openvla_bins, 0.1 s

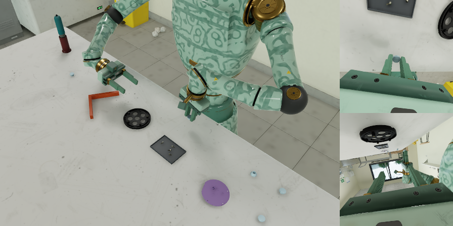R -164 -109 1170, 77 58 -26, 60 -53 60, 64. L 78 10 1128, -10 63 77, -64 -63 43, 21. Camera 1630, 0 -71 -71

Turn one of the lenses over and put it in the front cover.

134 131 123 123 139 124 148 117 123 128 144 116 138 25
